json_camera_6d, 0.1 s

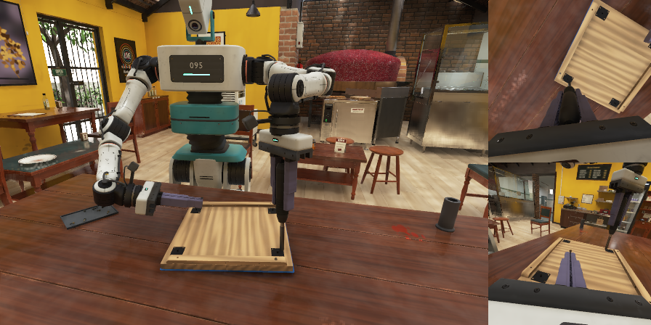R -136 120 799, 97 14 20, 15 31 -94, 2. L 92 93 633, 2 96 28, -55 -22 81, 30. Base. Camera 440, 1 -95 -31
{"right": {"position": [-0.136, 0.120, 0.799], "rotation": [0.196, -0.940, -0.278, 0.150, 0.309, -0.939], "gripper": 0.002}, "left": {"position": [0.092, 0.093, 0.633], "rotation": [-0.837, 0.172, -0.520, -0.547, -0.224, 0.806], "gripper": 0.030}, "base": [0.000, 0.000, 0.000]}

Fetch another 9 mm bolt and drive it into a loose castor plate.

{"right": {"position": [-0.136, 0.120, 0.799], "rotation": [0.195, -0.941, -0.277, 0.150, 0.308, -0.940], "gripper": 0.000}, "left": {"position": [0.090, 0.091, 0.635], "rotation": [-0.836, 0.164, -0.523, -0.548, -0.261, 0.795], "gripper": 0.001}, "base": [0.000, 0.000, 0.000]}
